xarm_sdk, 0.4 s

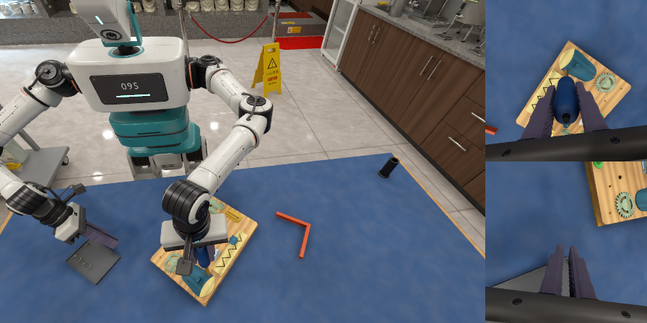R 460 -119 63, 13 47 -87, 83 42 35, 9. L 592 181 195, 0 0 -100, 2 -100 0, 32. Base. Camera 801 238 768, -67 12 -73, 15 99 2
right.set_servo_cartesian([459.6, -118.9, 62.6, 158.1, -19.8, 124.7])
right.set_gripper_position(63)
left.set_servo_cartesian([592.5, 180.9, 194.5, 179.9, 0.1, 1.0])
left.set_gripper_position(214)
base.move(0.0, 0.0, 0.0)

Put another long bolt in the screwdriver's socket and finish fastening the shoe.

right.set_servo_cartesian([507.2, -191.9, 54.4, 174.2, 4.8, 137.0])
right.set_gripper_position(65)
left.set_servo_cartesian([592.2, 180.3, 196.3, 179.9, 0.0, 1.0])
left.set_gripper_position(150)
